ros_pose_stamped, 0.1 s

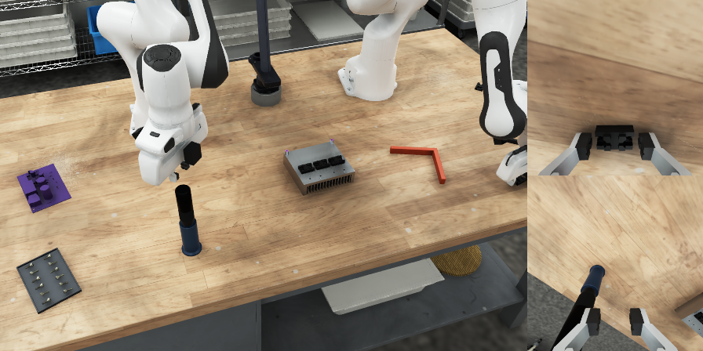R 480 -358 189, 0 0 -100, -71 70 0, 31. L 590 533 15, 0 0 -100, -23 97 0, 50. Camera 1307 -427 917, -70 22 -68, 30 95 0
right_pose: {position: {x: 0.4799, y: -0.3579, z: 0.1893}, orientation: {x: 0.385, y: -0.923, z: 0.001, w: 0.000}}
right_gripper: {position: 0.0312}
left_pose: {position: {x: 0.5904, y: 0.5331, z: 0.0148}, orientation: {x: -0.116, y: 0.993, z: -0.001, w: 0.001}}
left_gripper: {position: 0.0499}

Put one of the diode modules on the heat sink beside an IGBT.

right_pose: {position: {x: 0.4800, y: -0.3578, z: 0.1892}, orientation: {x: 0.385, y: -0.923, z: 0.001, w: 0.000}}
left_pose: {position: {x: 0.5904, y: 0.5329, z: 0.0150}, orientation: {x: -0.117, y: 0.993, z: -0.001, w: 0.002}}
left_gripper: {position: 0.0099}
